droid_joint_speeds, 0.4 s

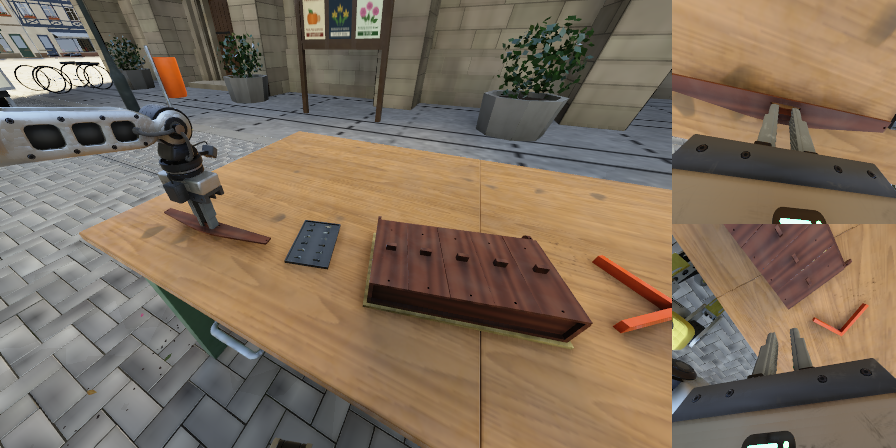R joints 142 63 -102 107 -57 115 -12, 330 -300 1031, 0 0 -100, 87 -50 0, 19. L joints 113 54 -120 83 -76 81 10, 495 353 810, 0 0 -100, -26 -97 0, 17. Torso joints 238. Base. Head 7 38. Camera 126 11 1123, 78 10 -62, 12 -99 0

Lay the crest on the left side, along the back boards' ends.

[0.00, 0.00, 0.00, 0.00, 0.00, 0.00, 0.00, 0.83, 0.02, -0.06, 0.11, 0.02, 0.02, 0.11, -0.59, 1.00, 0.000, 0.000, 0.000, 0.000, 0.00, 0.00]
